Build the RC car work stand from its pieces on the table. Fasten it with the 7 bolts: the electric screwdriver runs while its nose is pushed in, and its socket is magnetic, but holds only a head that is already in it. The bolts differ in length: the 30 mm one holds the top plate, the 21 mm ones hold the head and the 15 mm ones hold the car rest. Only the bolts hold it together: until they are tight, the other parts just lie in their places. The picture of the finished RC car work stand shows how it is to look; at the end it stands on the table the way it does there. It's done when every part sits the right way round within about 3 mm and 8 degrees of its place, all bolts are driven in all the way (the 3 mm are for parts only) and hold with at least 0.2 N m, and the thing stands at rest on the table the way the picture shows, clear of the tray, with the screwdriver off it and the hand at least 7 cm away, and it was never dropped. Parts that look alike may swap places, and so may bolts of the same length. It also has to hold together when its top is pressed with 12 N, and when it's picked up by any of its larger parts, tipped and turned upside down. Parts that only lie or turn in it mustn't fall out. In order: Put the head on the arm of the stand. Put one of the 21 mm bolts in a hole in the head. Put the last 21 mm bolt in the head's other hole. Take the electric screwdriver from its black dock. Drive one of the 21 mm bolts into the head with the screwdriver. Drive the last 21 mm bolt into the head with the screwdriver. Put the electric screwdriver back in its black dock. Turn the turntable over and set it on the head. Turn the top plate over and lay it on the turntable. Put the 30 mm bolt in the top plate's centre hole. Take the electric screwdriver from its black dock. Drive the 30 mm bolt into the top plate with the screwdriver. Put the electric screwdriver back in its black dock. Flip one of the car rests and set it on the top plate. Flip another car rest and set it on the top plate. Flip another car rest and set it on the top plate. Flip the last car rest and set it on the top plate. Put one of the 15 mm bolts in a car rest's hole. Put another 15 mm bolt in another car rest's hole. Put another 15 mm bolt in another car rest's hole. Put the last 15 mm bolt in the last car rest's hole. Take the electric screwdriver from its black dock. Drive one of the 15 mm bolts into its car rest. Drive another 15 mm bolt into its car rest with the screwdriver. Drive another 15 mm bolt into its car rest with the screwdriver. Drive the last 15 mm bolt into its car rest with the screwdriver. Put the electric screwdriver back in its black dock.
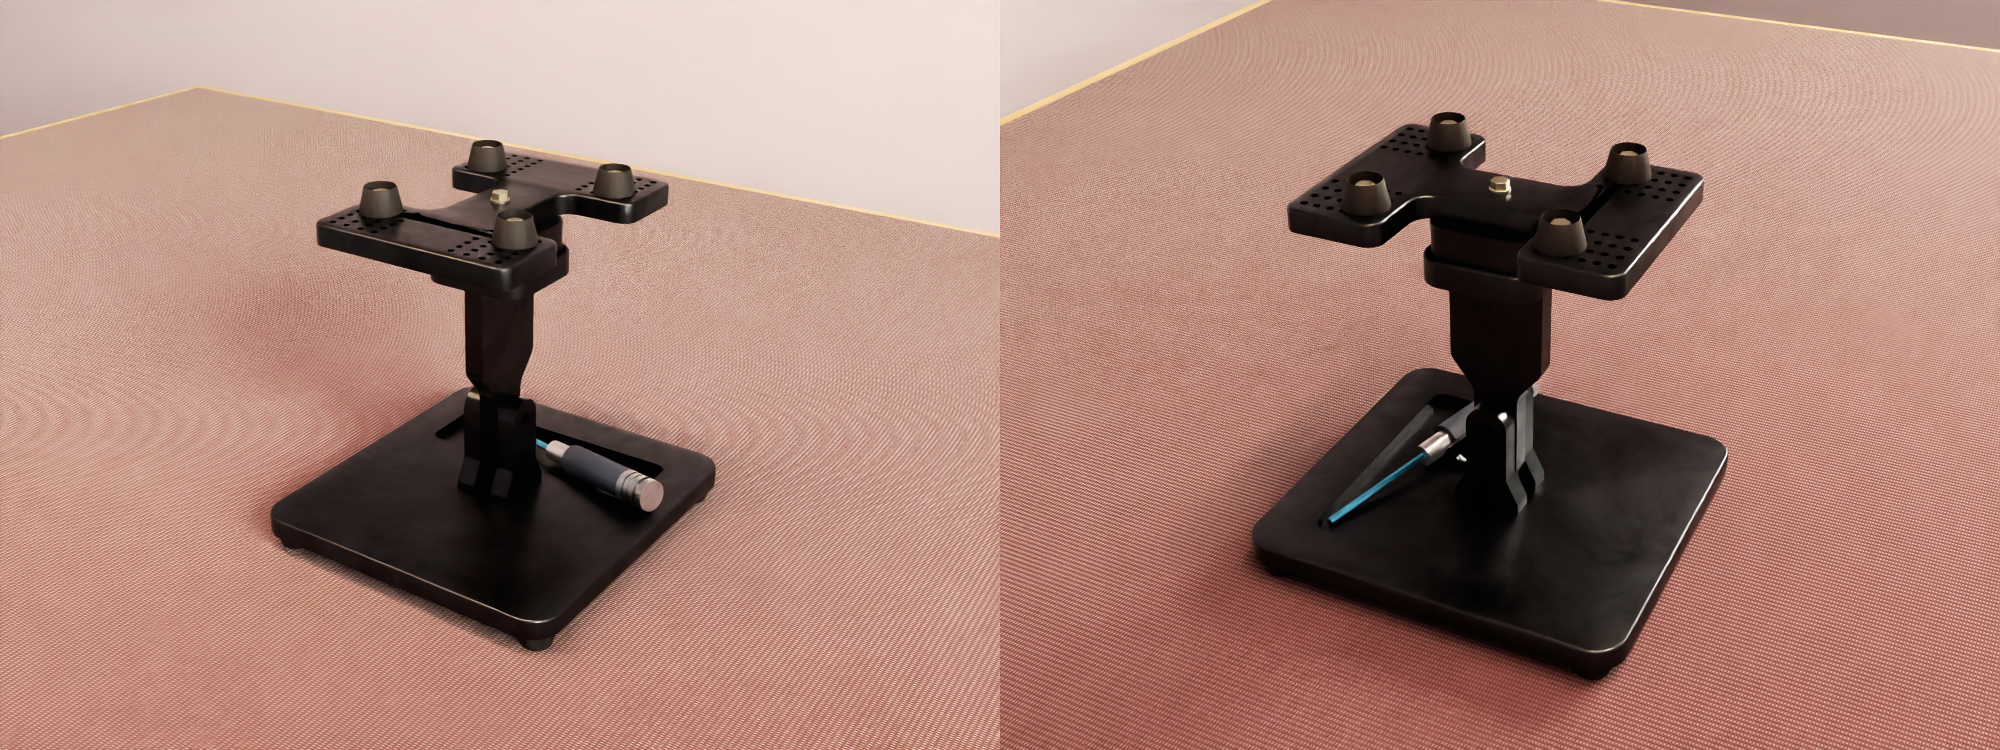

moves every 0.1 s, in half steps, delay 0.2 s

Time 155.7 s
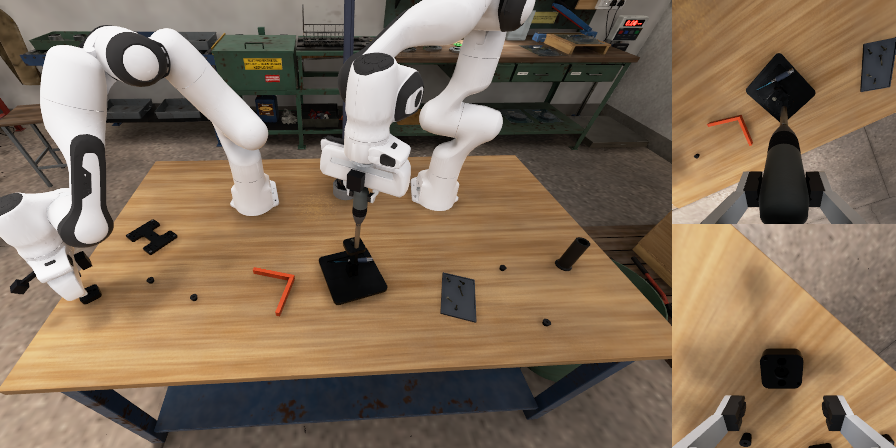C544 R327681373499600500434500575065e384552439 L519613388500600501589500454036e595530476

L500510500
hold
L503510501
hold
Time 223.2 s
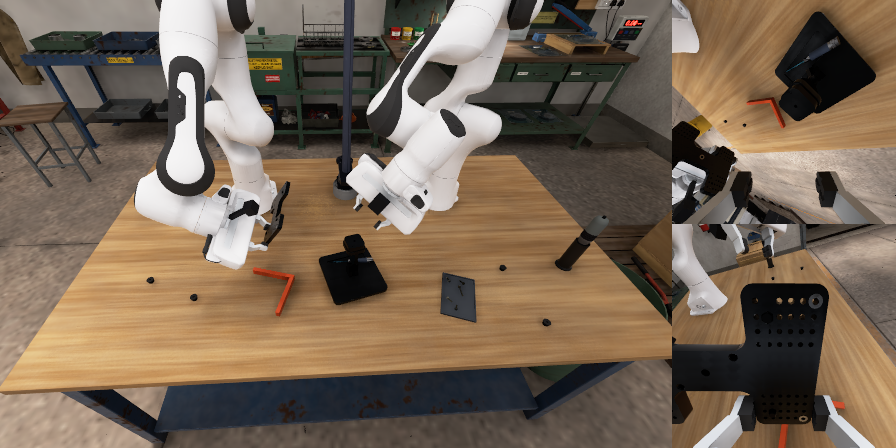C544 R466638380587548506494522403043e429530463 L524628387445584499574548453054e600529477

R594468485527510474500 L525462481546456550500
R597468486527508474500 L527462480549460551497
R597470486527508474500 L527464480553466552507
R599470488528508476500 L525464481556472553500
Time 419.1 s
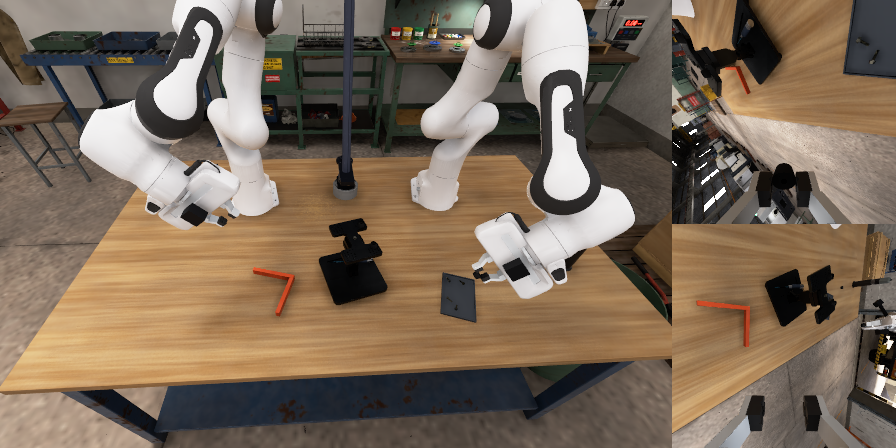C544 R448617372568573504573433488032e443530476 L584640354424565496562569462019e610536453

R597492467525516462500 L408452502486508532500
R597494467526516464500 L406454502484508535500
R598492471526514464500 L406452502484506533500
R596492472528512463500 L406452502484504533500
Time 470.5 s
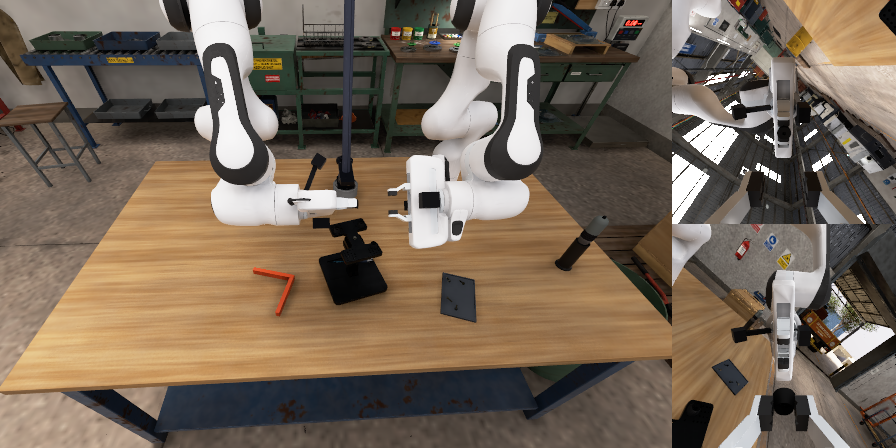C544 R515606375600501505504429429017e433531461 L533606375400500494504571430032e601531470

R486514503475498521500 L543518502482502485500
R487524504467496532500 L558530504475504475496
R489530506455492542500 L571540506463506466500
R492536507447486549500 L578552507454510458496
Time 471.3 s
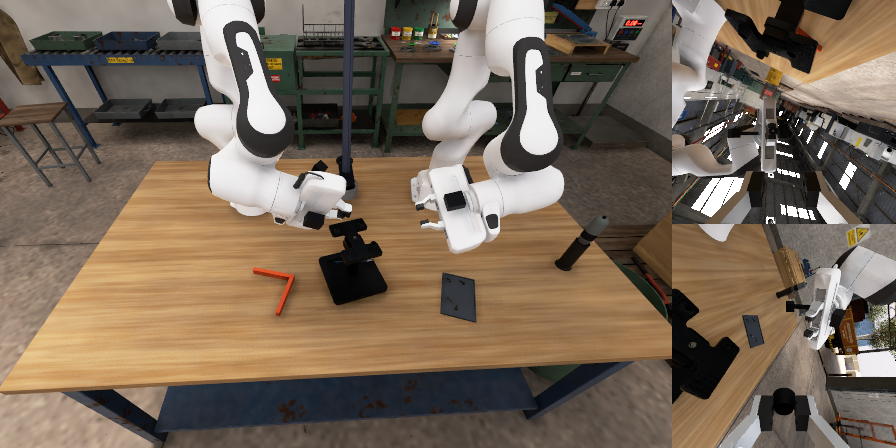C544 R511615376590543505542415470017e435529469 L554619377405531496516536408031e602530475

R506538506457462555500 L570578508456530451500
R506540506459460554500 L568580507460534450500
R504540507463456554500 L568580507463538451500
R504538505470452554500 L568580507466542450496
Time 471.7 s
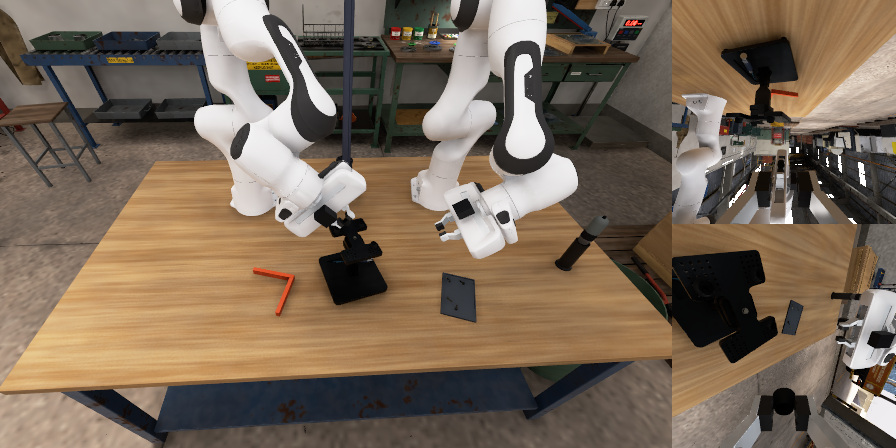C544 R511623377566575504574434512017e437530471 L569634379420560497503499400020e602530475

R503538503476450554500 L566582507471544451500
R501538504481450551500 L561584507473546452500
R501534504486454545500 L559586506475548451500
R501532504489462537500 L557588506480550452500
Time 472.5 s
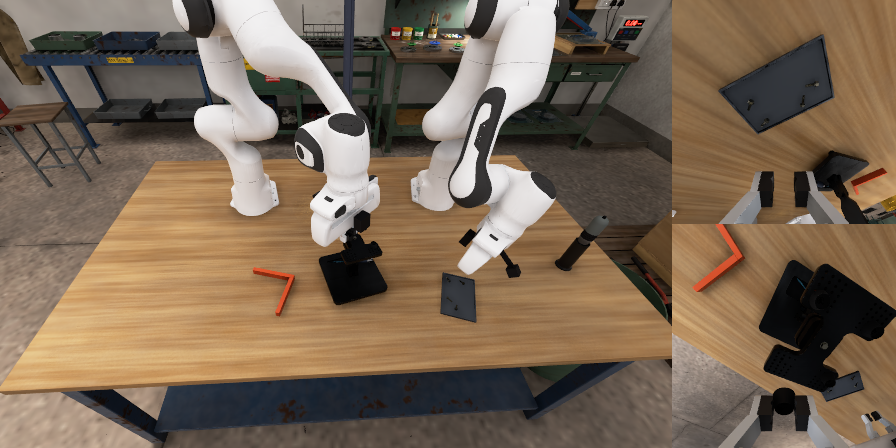C544 R513637379504600497568499573017e440532459 L596669381475597501432483429016e608534458

L516548503497524480500
L509532503498514488500
L504514501
hold
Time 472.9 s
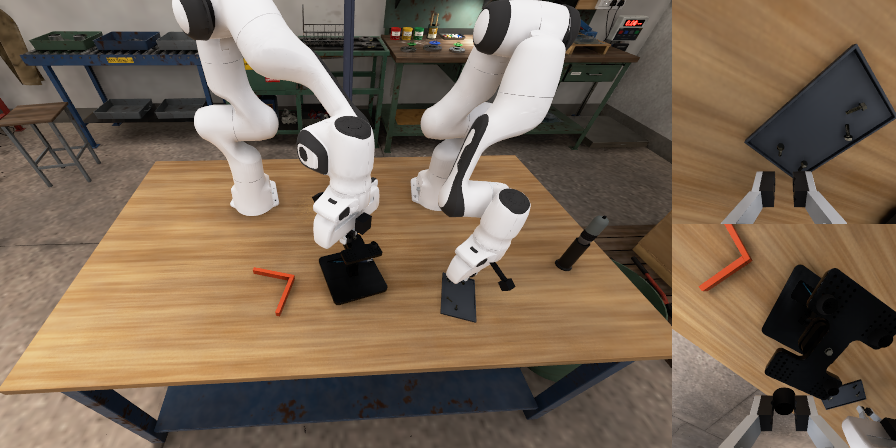C544 R512638379501600498566501575017e440532458 L603682382497600501413498451015e610539447

L499500498
hold
hold
hold
hold
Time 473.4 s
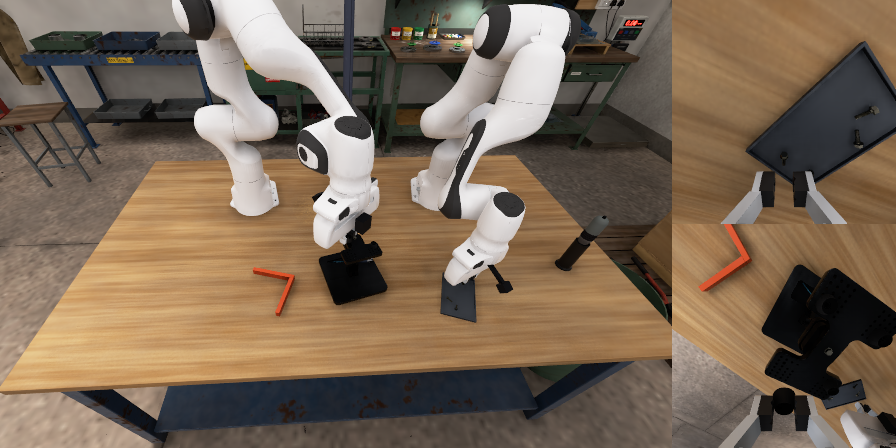C544 R512638379501600498566501575017e440532458 L603684382499600500412500453015e610540445

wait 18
R500502500
R500510500
R501522502
R501536502
R501540502e495508468
R498534501
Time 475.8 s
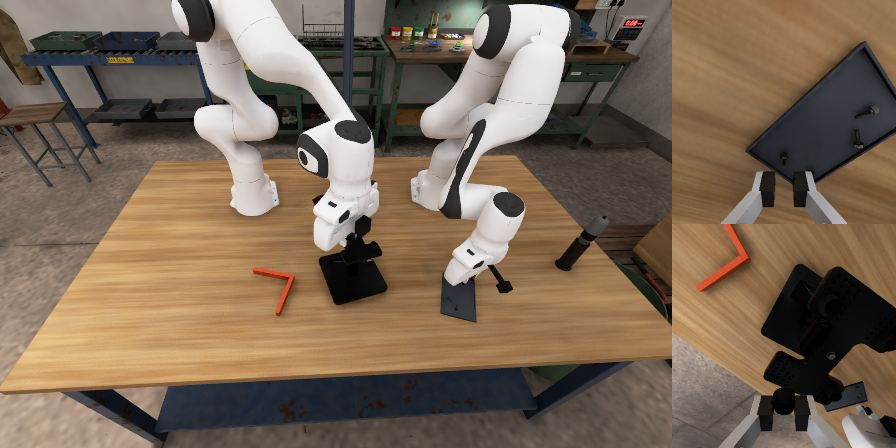C544 R512640379501600498566501575017e440533456 L603684382499600500412500453015e610540445

R500524500
R500516500
R500514500
R499510498
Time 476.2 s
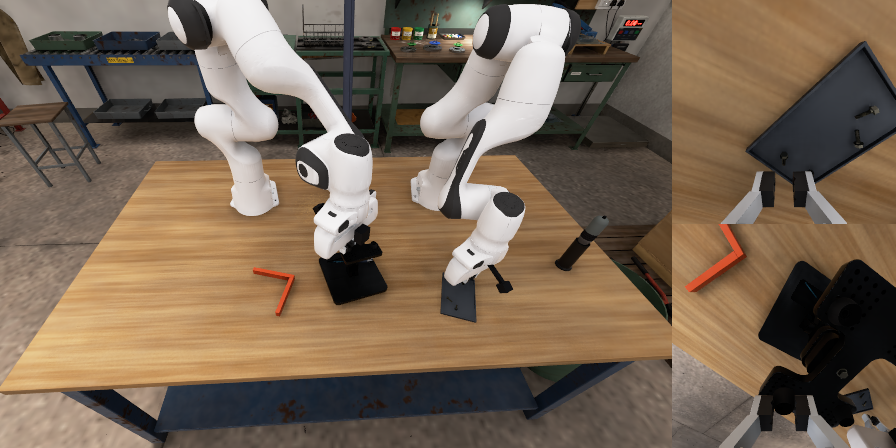C544 R512647379501600498566501575017e440534451 L603684382499600500412500453015e610540445

R500510500
R500506500
R500504500
hold
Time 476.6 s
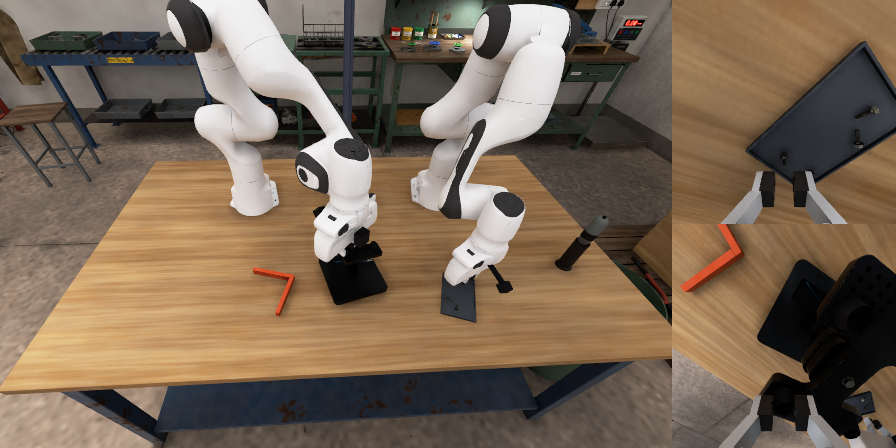C544 R512650379501600498566501575017e440535449 L603684382499600500412500453015e610540445

hold
hold
hold
hold
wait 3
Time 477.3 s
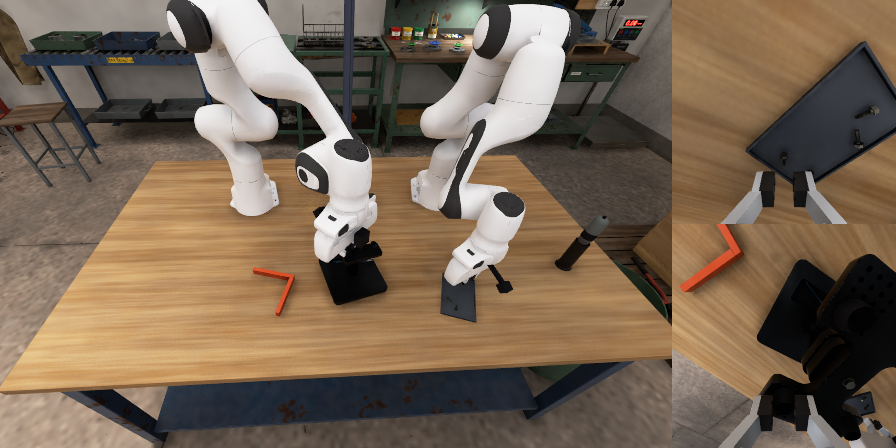C544 R512650379501600498566501575017e440535449 L603684382499600500412500453015e610540445

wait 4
R500502500500500500515
R500502500500500500511
hold
R500502500
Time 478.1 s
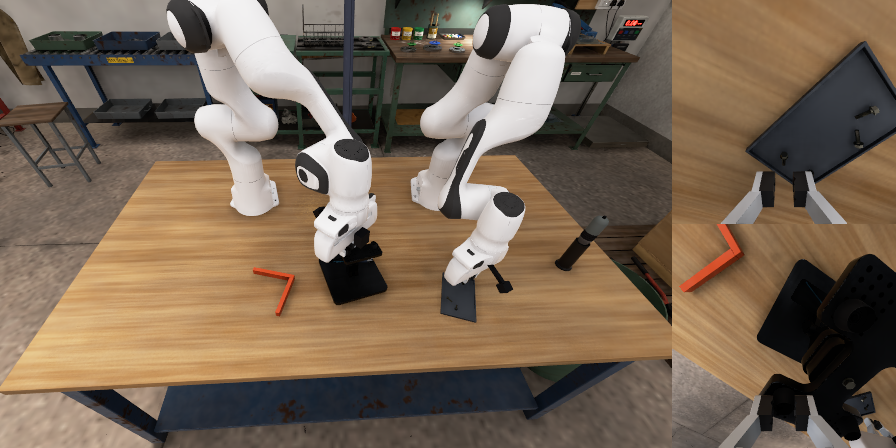C544 R512650379501600498566501575017e440535449 L603684382499600500412500453015e610540445

hold
hold
hold
R500494500
R500488500
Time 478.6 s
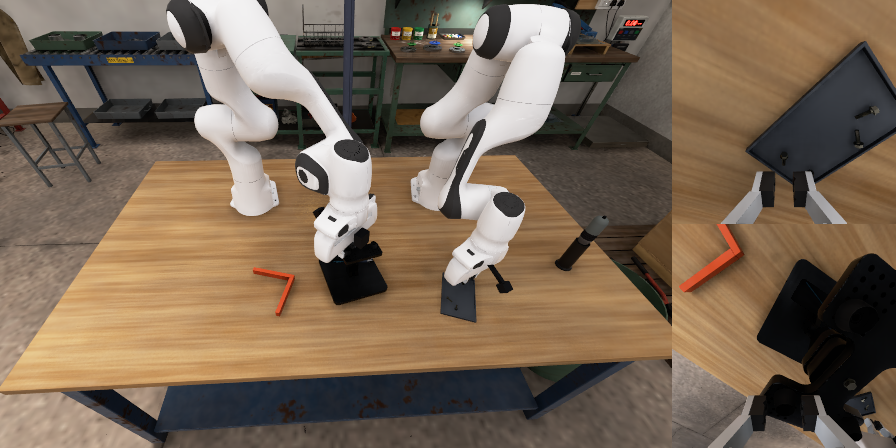C544 R512650379501600498566501575028e440535448 L603684382499600500412500453015e610540445

R500476500
R500464500
R502456499
R503458501
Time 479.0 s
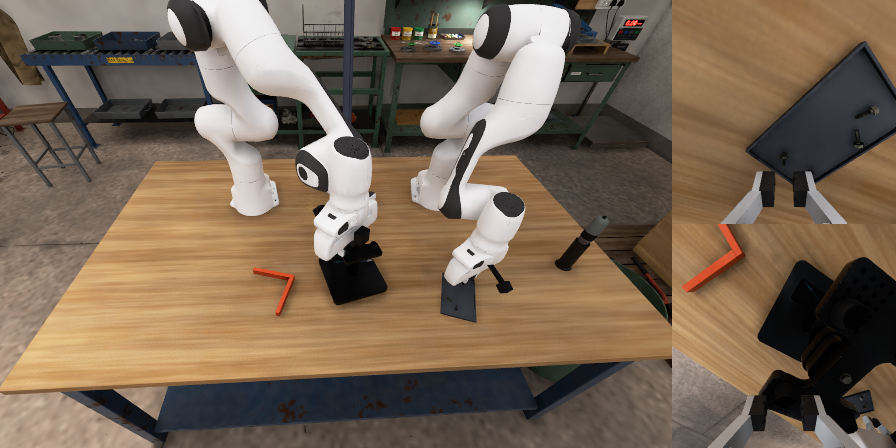C544 R512648379501600498566501575028e440534450 L603684382499600500412500453015e610540445

R501466502
R500476500
R500488500
R500496500
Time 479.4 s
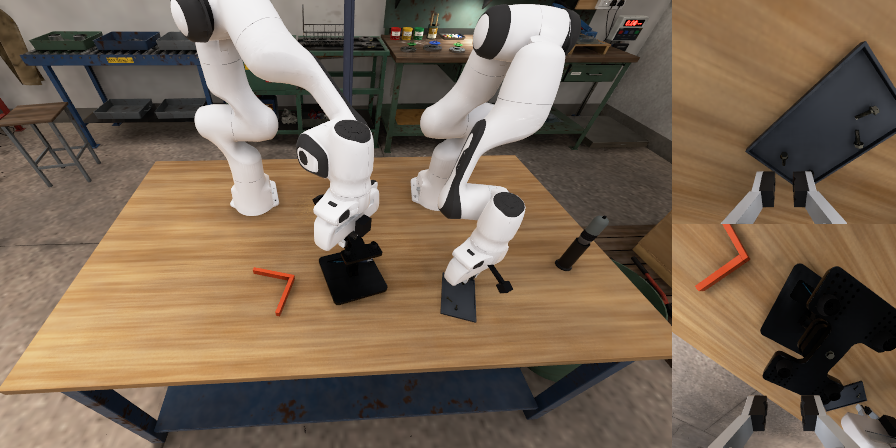C544 R513639379501600498566501575028e440533457 L603684382499600500412499453015e610540445

hold
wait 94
L500502500
L500510500
L500520500500502500500
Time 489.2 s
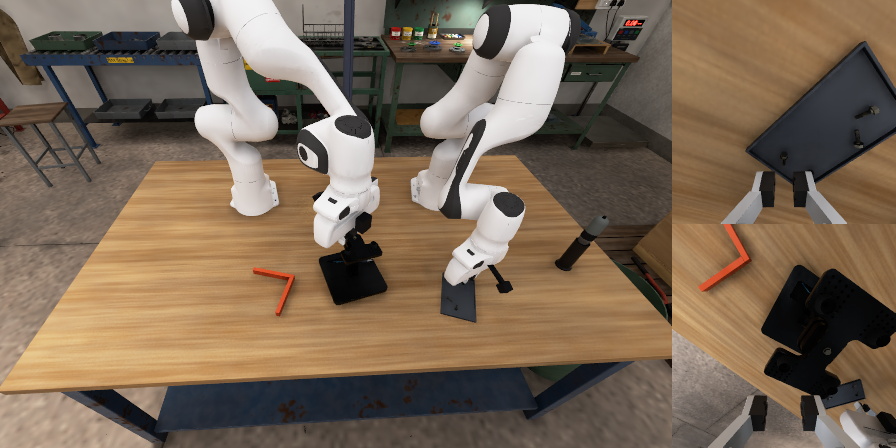C544 R512637379501600498566501575028e440532458 L603684382499600500412500453015e610540445

L500530500500504500500
L500534500
L500528500
L500518500
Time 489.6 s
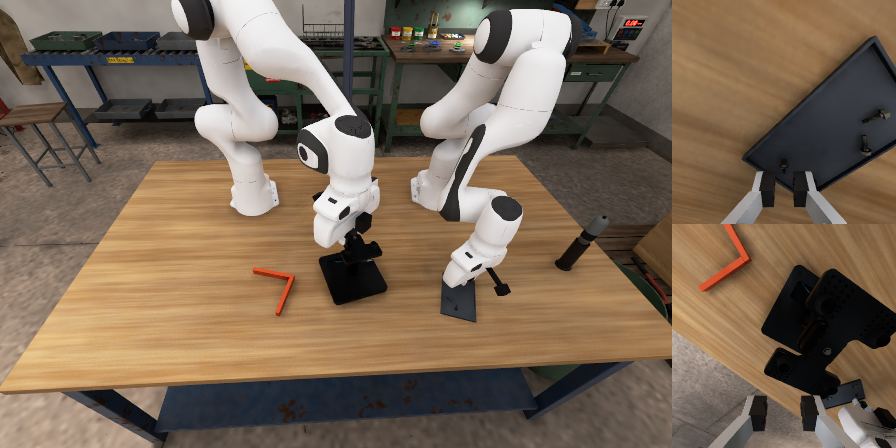C544 R512637379501600498566501575028e440532458 L603688382499600500411500454015e610543442

L500510500
L500506500
hold
hold
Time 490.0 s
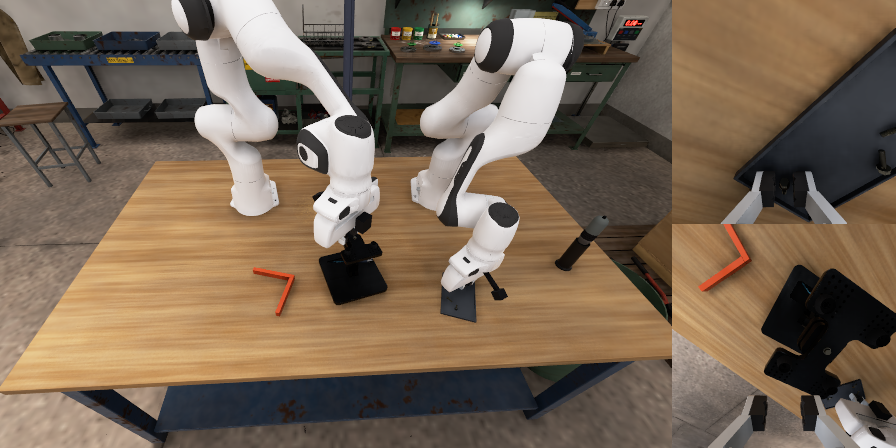C544 R512637379501600498566501575028e440532458 L603692382499600500411500454015e610545437

L500500500500502500496
hold
L500500500500500500497
hold
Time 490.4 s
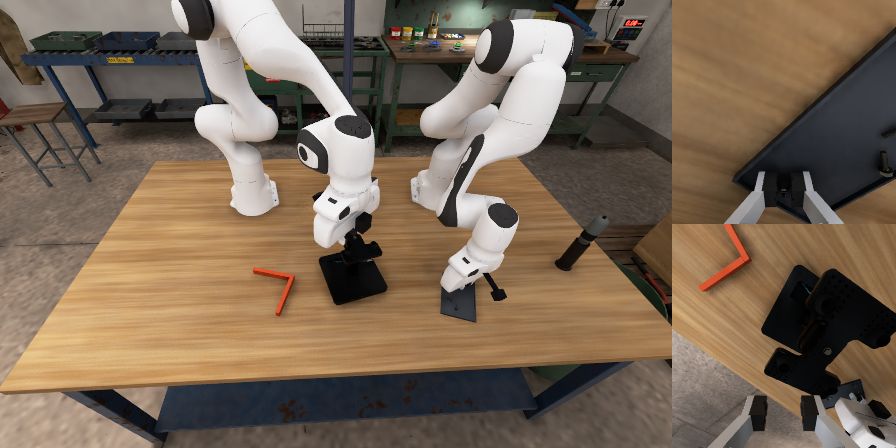C544 R512637379501600498566501575028e440532458 L603693382499600500411500455011e610546437

hold
hold
L500500500500500500497
L500500500500500500506
hold
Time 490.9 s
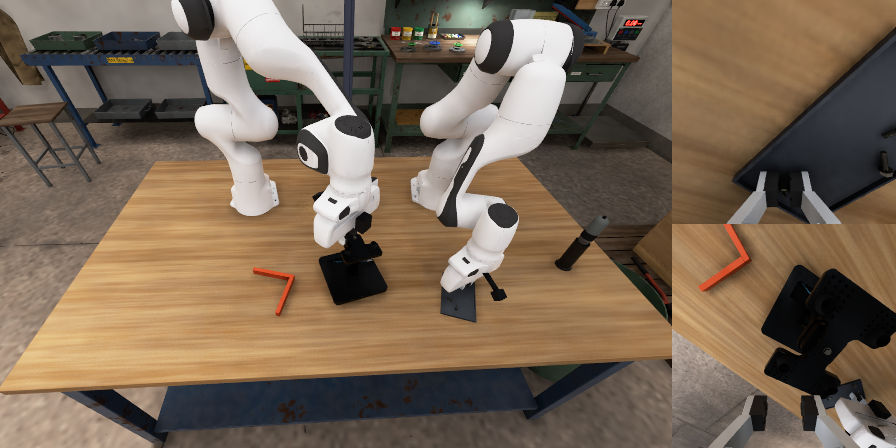C544 R512637379501600498566501575028e440532458 L603693382499600500411500455008e610546437

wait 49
R496496501 L500496500
R492488501500502500500 L500492500
R480478503500504500500 L497480499502496499500
R462472506500508500500 L493468498504492501500
R442466511501512502500 L483452493509480501500
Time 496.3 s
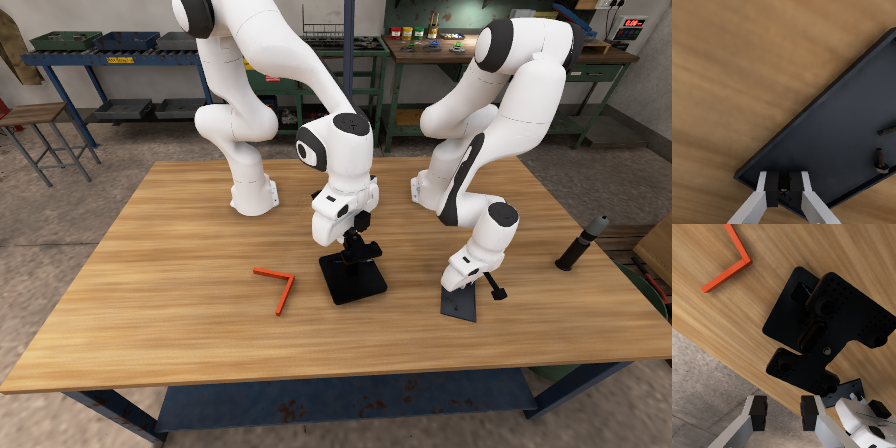C544 R511636379501600498566501575028e440532459 L603692382500600500411500455008e610545438

R422466513501514502500 L470444493518466502500
R410472515502516499500 L456436489526450502500
R406480517502518499500 L442436486534436499500
R407488519501518502500 L431438483539428497500
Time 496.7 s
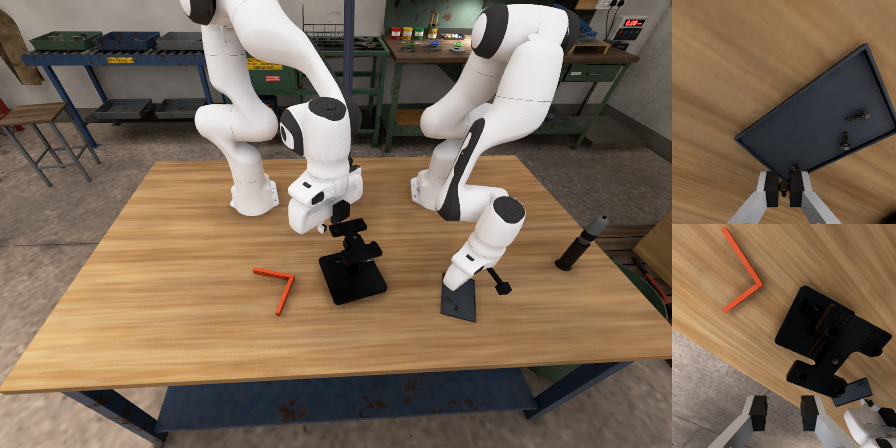C544 R498629381501600498573501569028e439530472 L599682381498600509421504438008e609540445

R405492519501516504500 L427442482542426494500
R403496520503516501500 L427444482543428490500
R403498518503518501500 L425446483544430485500
R411500517501516502500 L422448482546432480500
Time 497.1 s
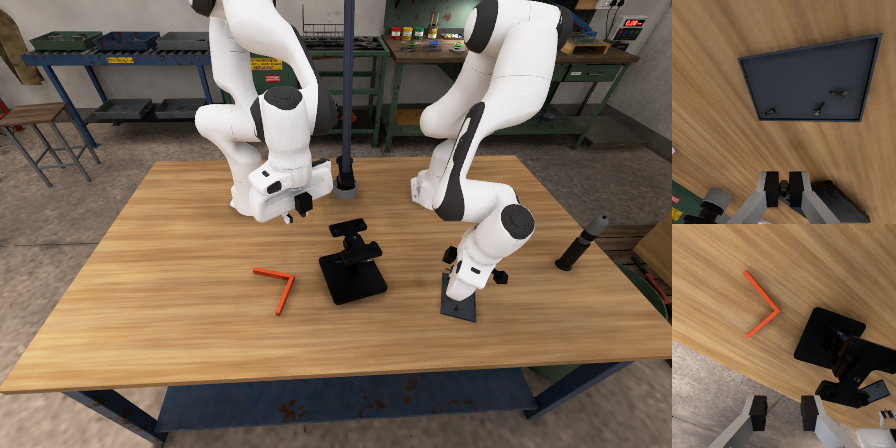C544 R478627385501600499581500559028e438530488 L585669378490594533463527411008e605539447

R420502514501514504500 L420452482549434475500
R438502510501512504500e506508525 L418454483549436471500
R458502508501508502500 L420456482550440466500
R478500503 L420456482551444464500
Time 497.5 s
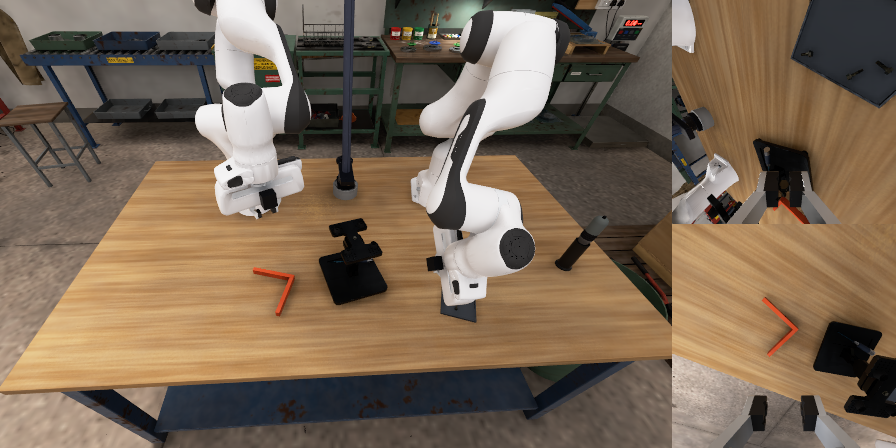C544 R460627389500600499587500550028e437532497 L569658374483582555515557419008e602543441

L418456483554446461500
L416458484555450456500
L415460484556454454500
R500502500 L413462487557460451500
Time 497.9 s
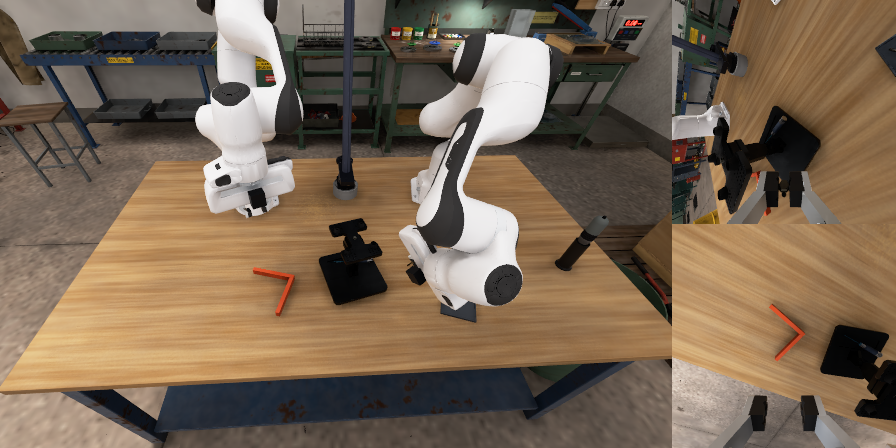C544 R456627389500600499588501548028e438533500 L552648371477564574560569459008e597552430

L415466491559464449500
L414474495558468447500
L413480500557472445500
L420490506555478450500
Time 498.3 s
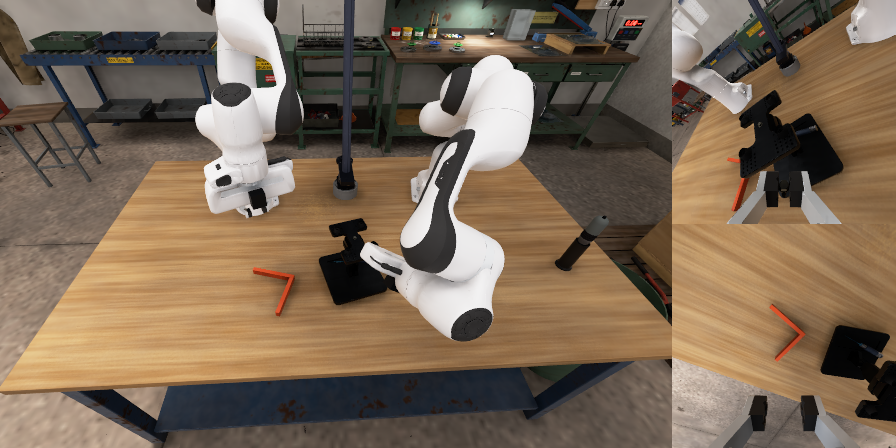C544 R456627389499600499588501548028e438533500 L534640368473541587588547506008e591567420

L430500513547484459500
L448506513534490470500
L466508511521494482500
L482508508510496492500
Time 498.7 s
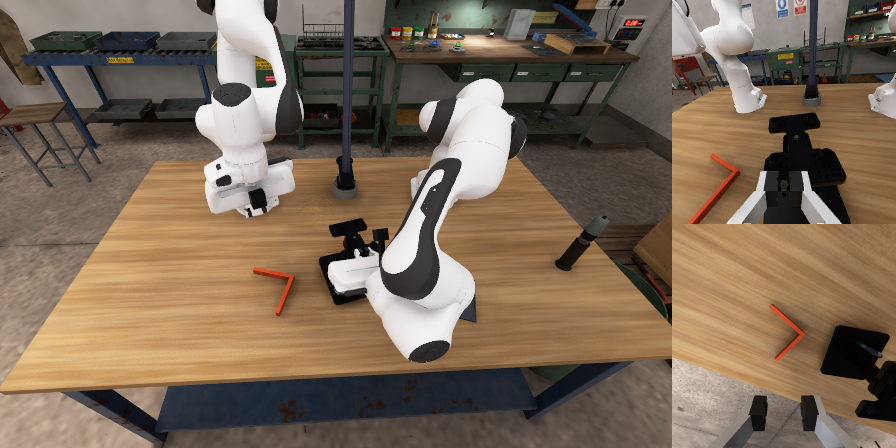C544 R456627389499600499588501548028e438533500 L520638369470521593595512528008e584582413

L493506504505498496500
hold
L500502500
hold
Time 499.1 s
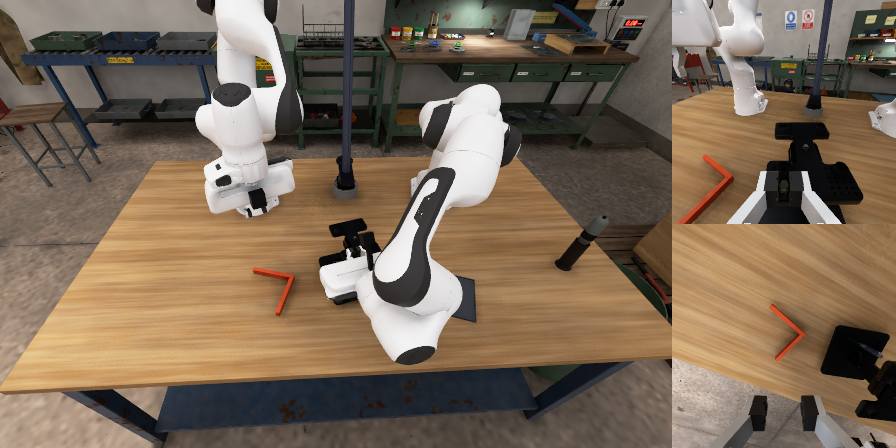C544 R456627389499600499588501548028e438533500 L515639371469514594595500531008e583586413

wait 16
L499500503
L498500507
L494502515
L491504524
L489504529
